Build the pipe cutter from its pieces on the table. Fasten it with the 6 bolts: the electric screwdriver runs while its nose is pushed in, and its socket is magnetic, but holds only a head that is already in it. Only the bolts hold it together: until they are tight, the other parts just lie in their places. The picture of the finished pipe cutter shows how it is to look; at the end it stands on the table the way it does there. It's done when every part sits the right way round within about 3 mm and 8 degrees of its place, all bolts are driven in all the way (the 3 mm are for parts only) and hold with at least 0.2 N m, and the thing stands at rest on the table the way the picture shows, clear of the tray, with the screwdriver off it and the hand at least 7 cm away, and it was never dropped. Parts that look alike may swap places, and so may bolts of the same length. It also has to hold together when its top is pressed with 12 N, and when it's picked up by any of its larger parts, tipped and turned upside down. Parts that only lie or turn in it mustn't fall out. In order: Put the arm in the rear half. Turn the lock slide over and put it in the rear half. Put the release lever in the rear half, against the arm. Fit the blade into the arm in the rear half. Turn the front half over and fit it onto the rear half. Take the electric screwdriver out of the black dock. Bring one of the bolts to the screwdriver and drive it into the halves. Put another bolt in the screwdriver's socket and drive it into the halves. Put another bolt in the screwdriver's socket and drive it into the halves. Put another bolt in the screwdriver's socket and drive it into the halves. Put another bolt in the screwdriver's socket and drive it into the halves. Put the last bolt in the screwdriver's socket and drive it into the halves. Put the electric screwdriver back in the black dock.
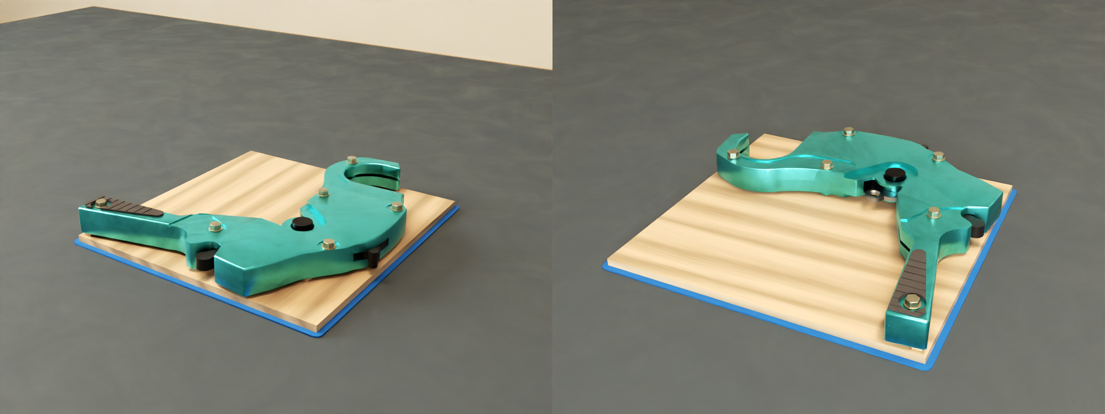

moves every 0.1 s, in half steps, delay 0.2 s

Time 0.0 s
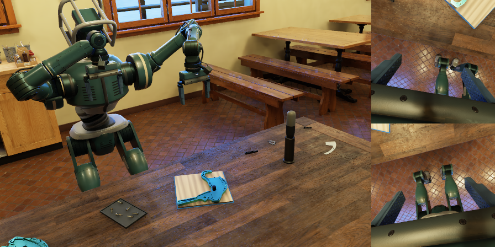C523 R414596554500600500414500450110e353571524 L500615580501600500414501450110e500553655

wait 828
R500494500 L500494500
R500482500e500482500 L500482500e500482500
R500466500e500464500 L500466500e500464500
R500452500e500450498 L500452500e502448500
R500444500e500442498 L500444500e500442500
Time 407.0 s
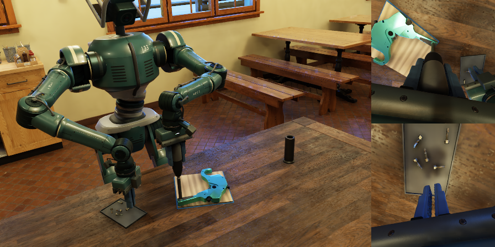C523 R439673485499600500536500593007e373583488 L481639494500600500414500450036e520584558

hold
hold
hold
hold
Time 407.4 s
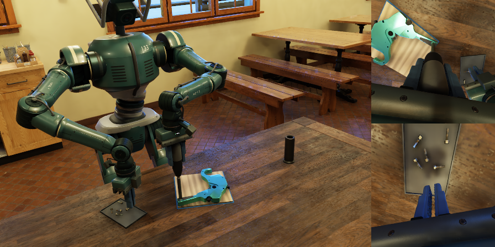C523 R439673485499600500536500593007e373583488 L481639494501600500414501450036e520584558

hold
hold
hold
hold
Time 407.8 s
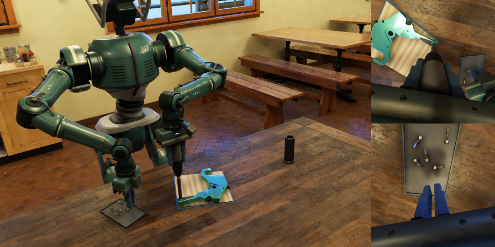C523 R439673485499600500536500593007e373583488 L481639494500600500414500450036e520584558

hold
hold
hold
hold
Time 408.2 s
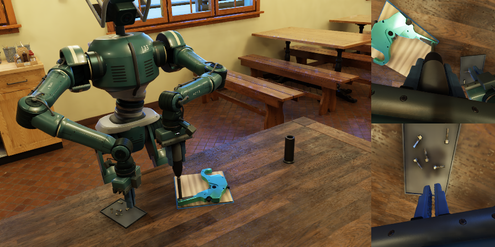C523 R439673485499600500536500593007e373583488 L481639494501600500414500449036e520584558

hold
hold
hold
hold
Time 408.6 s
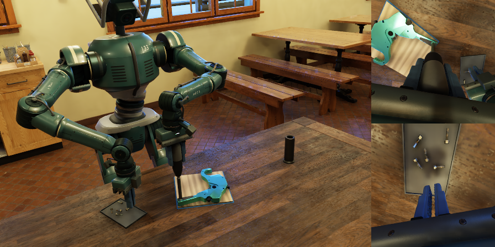C523 R439673485499600500536500593007e373583488 L481639494500600500414500450036e520584558

hold
hold
hold
hold
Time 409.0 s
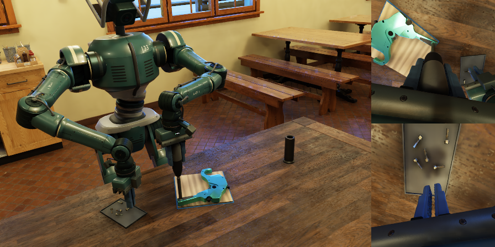C523 R439673485499600500536500593007e373583488 L481639494501600500414500450036e520584558

hold
hold
hold
hold
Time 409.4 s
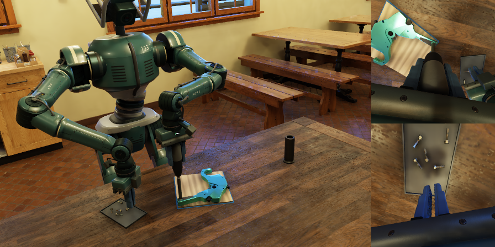C523 R439673485499600500536500593007e373583488 L481639494500600500414500450036e520584558

hold
hold
hold
hold
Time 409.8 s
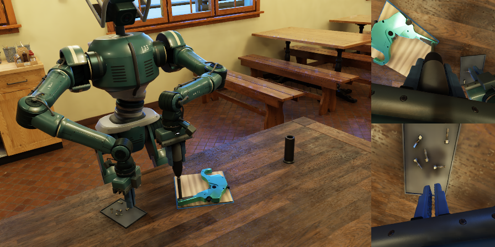C523 R439673485499600500536500593007e373583488 L481639494500600500414500450036e520584558

L502520500
L502516498
L502510498
L502504498
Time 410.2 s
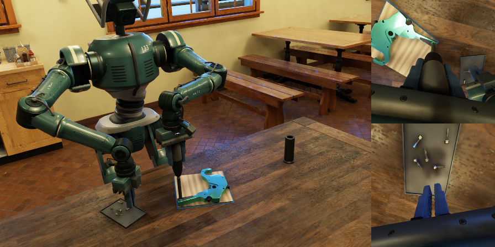C523 R439673485499600500536500593007e373583488 L481639494500600500414500450036e520584558

L502498498
L502494498
L502492500
L502494502
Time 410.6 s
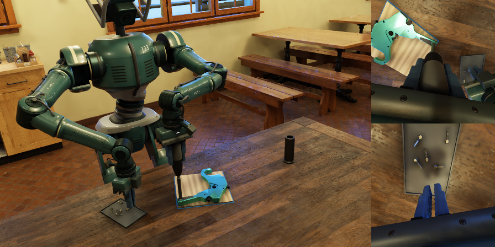C523 R439673485499600500536500593007e373583488 L481638494500600500414500449036e520584558

L500494502
hold
hold
hold
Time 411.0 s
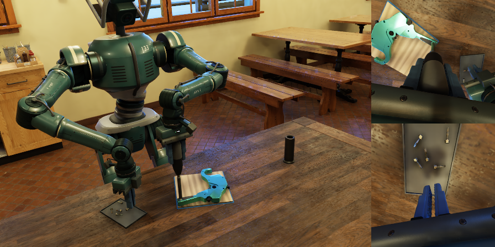C523 R439673484499600500536500593007e373583488 L482637494500600500414500449036e521584558

hold
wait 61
L500496502
L498496504
hold
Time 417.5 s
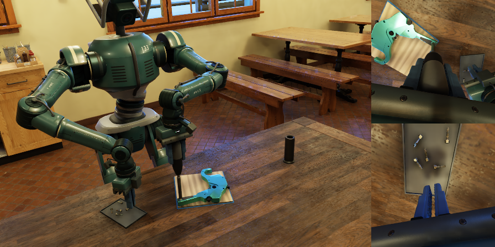C523 R439674484499600500536500593007e373583488 L481637494500600500414500449036e521584558

hold
L500498500502500500500
hold
hold
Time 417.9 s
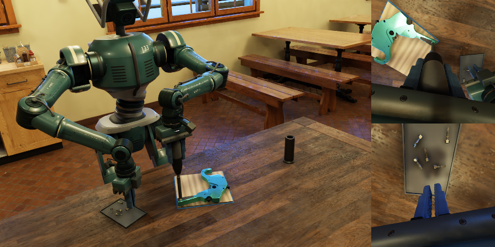C523 R439673484499600500536500593007e373583488 L481637494500600500414500449036e521584558

hold
hold
hold
hold
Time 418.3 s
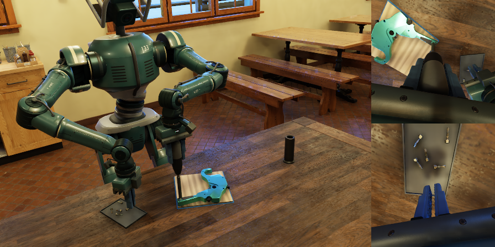C523 R439674484499600500536500593007e373583488 L481637494500600500414500450036e521584558

hold
hold
hold
hold
L500498502502500500500
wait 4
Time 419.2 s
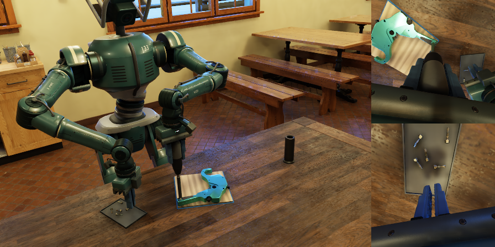C523 R439674484499600500536500593007e373583488 L481637494500600500414500450036e521584558

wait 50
L500500500
L500504500
L500506500
L500508502
L500508502
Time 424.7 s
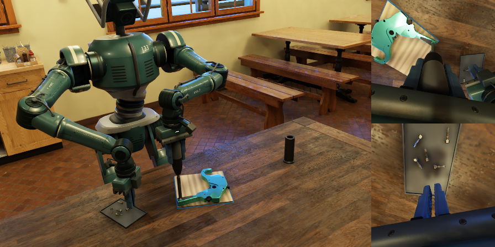C523 R439674484499600500536500593007e373583488 L481638494500600500414500450036e521584558

L500510502e502498502
L502512502
L500510502
hold
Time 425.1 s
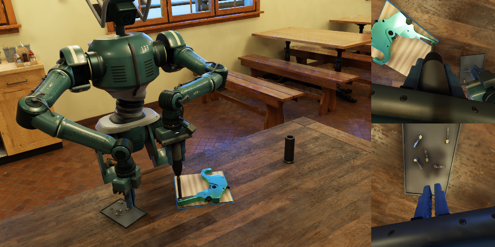C523 R439674485499600500536500593007e373584488 L481638494500600500414500450036e521584558

hold
hold
hold
L500510500
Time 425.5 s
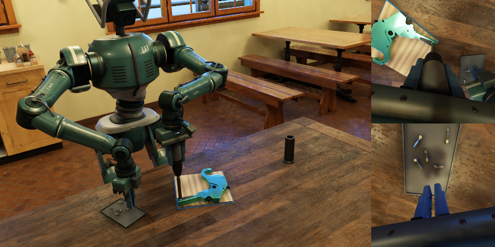C523 R439673485499600500536500593007e373584488 L481639494500600500414500450036e521584558

hold
hold
L502510500
hold
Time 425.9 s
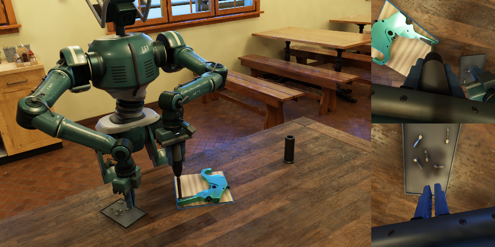C523 R439673485499600500536500593007e373584488 L481639494500600500414500450036e520584558

hold
L500510502
hold
hold
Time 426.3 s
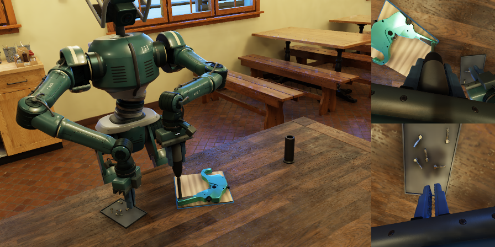C523 R439673485499600500536500593007e373584488 L481639494500600500414500450036e520584558

L502510500
hold
hold
hold
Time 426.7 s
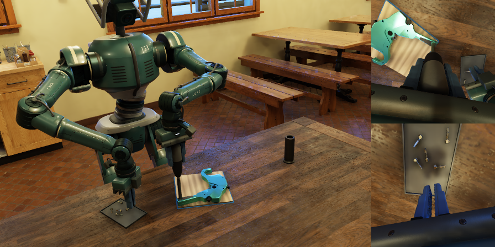C523 R439673485499600500536500593007e373584488 L481639494500600500414500450036e520584558

L500510502
hold
L502510502
hold
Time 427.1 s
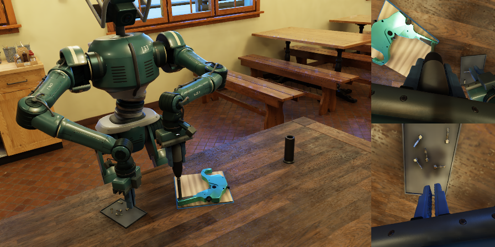C523 R439673485499600500536500593007e373584488 L481640494500600500414500450036e520584558

hold
L500510502
hold
hold
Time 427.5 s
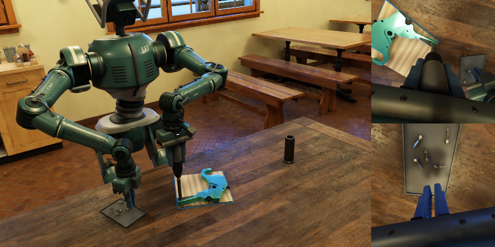C523 R439673485499600500536500593007e373584488 L481640494500600500414500450036e520584558

L500510500
hold
hold
hold
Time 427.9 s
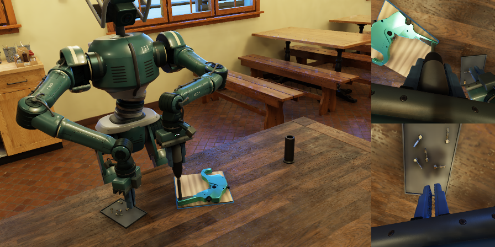C523 R439673485499600500536500593007e373584488 L481640494500600500414500450036e520584558

L500510502
hold
L500510500
hold
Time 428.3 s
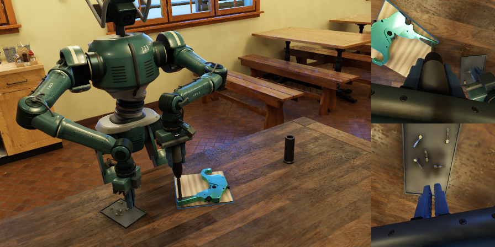C523 R439673485499600500536500593007e373584488 L481640494500600500414500449036e520585558

hold
hold
hold
hold
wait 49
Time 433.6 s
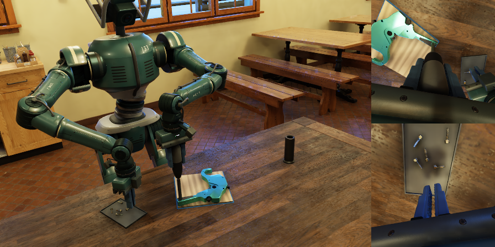C523 R439673485499600500536500593007e373584488 L481640494500600500414501450036e520584558

hold
hold
hold
hold
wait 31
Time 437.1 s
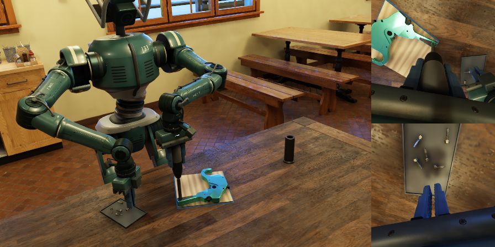C523 R439673485499600500536500593007e373584488 L481640494500600500414501450036e520584558

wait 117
R498500500
R487498506503502506500
R471494512506504513500
R452496520511506523500
R439500526514508531500
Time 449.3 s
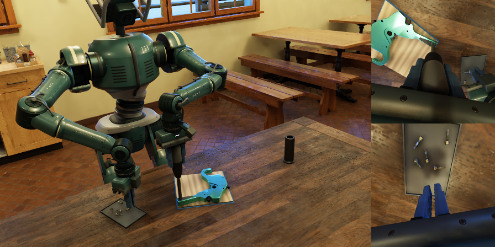C523 R436673486495600502537500593007e373583488 L481640494500600500414501450036e520584558

R444502523511508527500
R462502517508506519500
R479502509
R492502503502502504500
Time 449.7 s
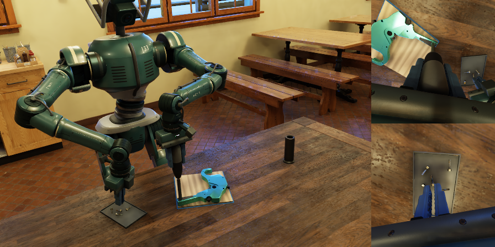C523 R426673490477597510542500591007e372583488 L481640494500600500414501450036e520584558

R498502500500500502500
R502502500
hold
hold
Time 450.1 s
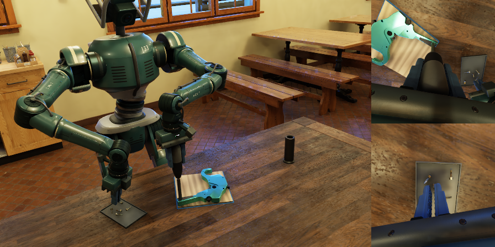C523 R425673491475596511542501591007e372583488 L481640494500600500414501450036e520584558

hold
hold
R500500500
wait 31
R500504498500500496500 L500504500
R500508498497500492500 L500494502
R500516498492498485500 L500484502
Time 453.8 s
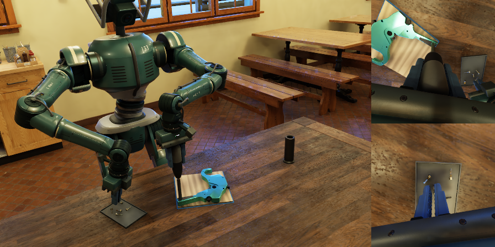C523 R425673490477597510542500591007e372583488 L481640494500600500414500450036e520584558

R500524498489496477500 L500476500
R500526500489496473500 L500464500
R500524500489498475500 L498466502
R502526500492498483500 L500476502
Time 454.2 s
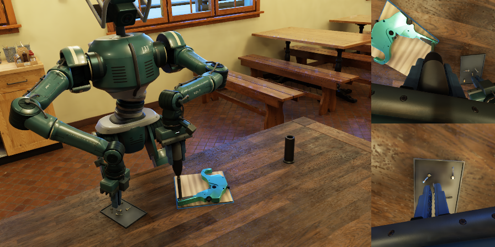C523 R425678490493600503540500592007e365584490 L481635494500600500414501450036e521582558

R500526500495500491500e495506505
R500518500
R500508500
hold
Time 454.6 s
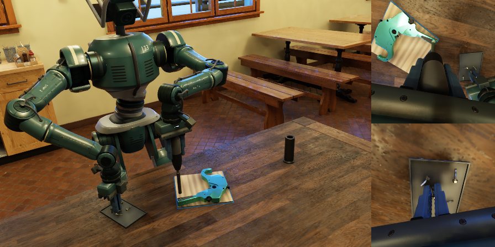C523 R425682490499600500540500592007e362586491 L481633494500600501414501449036e521580558

R500502500500498500493
hold
hold
hold
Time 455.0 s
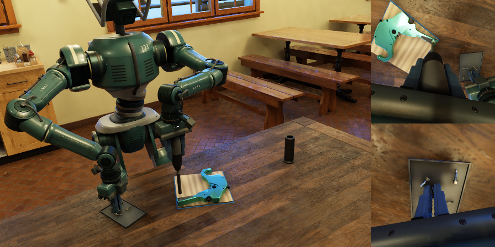C523 R425682490499600500539500592003e362586491 L481633494500600501414501450036e521581558

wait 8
R500494500 L504494503498500502500
R500476500 L511488511499500508500
R515454506499498494500 L521476522498500514500
R540440515500490480500 L530466535499500522500
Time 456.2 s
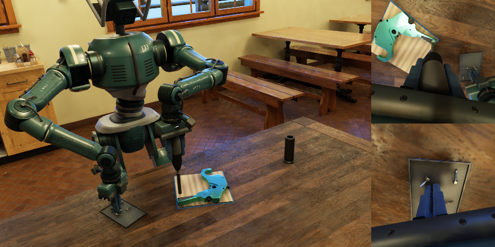C523 R425680490499600500539500592002e361585491 L482632495498600500414498450036e523581559

R564444527500482466500 L535460542499500526500
R585454538498476454500 L538458544497500529500
R596464545496472446500 L535462542497500529500
R600468546493472442500e495516505 L535470538499500528500
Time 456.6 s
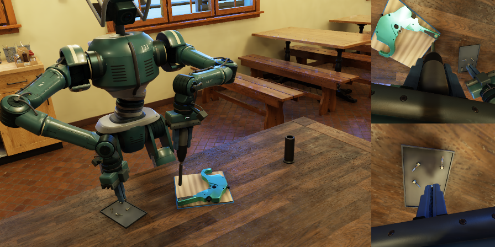C523 R435670494517599500530495595002e357582492 L488626502483598498415484450036e535582570

R604472544491472441500 L533478536499500526500
R608478545489472439500 L531480537499500524500
R606482544487474441500 L526482533498500520500
R598486543487478443500 L521484524498500516500
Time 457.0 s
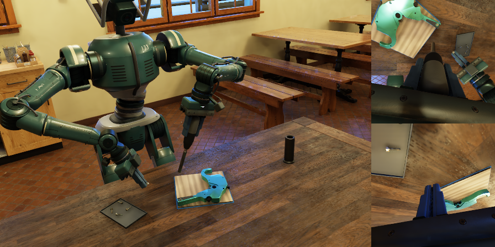C523 R459663505559580504504493600002e358588493 L496619511462592496421465450036e544585582

R578494533491484457500 L514490514499500510500
R553510518493492477500
R529514507
R510508503500500498500
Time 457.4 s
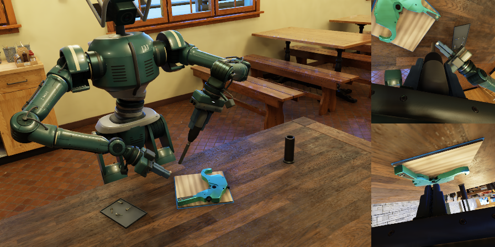C523 R475662512580560507491500600002e362602496 L499617515454589495424458450036e546587587

hold
hold
R500502500
hold
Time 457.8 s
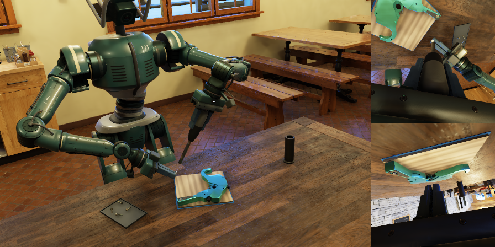C523 R477663513581559507491500600002e363603497 L499617515454589496424458450036e546587587

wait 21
L498500500
L494512499e500500500
L488526497
L486534500
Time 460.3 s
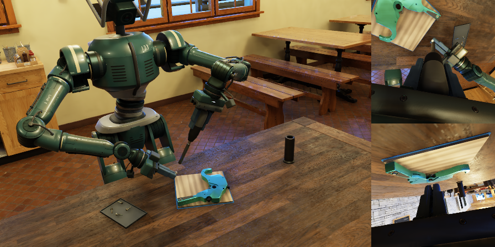C523 R477663513580559507491500600002e363603497 L498620515455589496424459450036e546587587

L484536502
L488528501
R500498500 L494516499
hold
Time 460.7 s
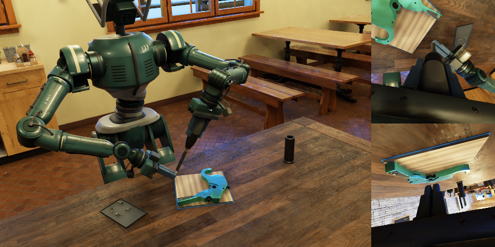C523 R477663513580559507491500600002e363603497 L495626515455589496424459450036e545590587

L498500500
hold
hold
hold
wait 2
